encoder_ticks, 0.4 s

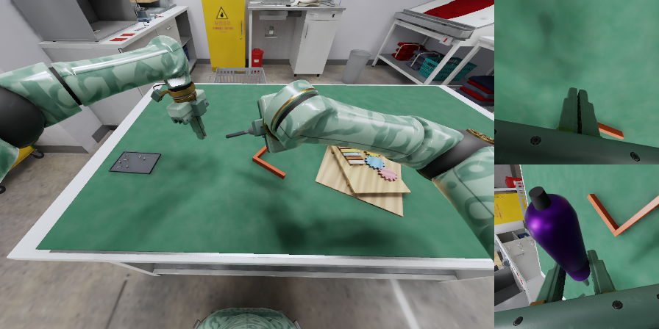R joints 93 25 -73 122 77 -120 19, 570 -47 187, 75 11 -65, -62 -22 -75, 31. L joints 111 26 -95 68 137 -103 140, 629 147 116, -7 -15 -99, 91 -41 0, 2. Torso joints 188. Base. Head 0 50. Camera 214 0 455, 65 0 -76, 0 -100 0
3109,2335,1213,3436,2925,683,2268,31,3306,2341,962,2825,3604,874,3637,2,188,0,0,2048,2048,2613

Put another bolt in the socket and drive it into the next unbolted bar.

3077,2231,1160,3389,2816,663,2401,0,3306,2342,962,2826,3603,875,3638,0,188,0,0,2048,2049,2613
